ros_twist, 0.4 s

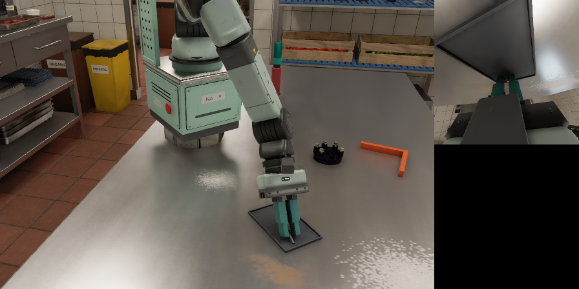R -72 -546 781, -18 -54 -82, 95 -31 0, 14. Camera -540 -1012 1318, 47 76 -46, 85 -53 0

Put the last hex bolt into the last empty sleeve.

twist: {linear: {x: 0.000, y: 0.000, z: 0.018}, angular: {x: 0.00, y: 0.00, z: 0.00}}
gripper: {position: 0.000}
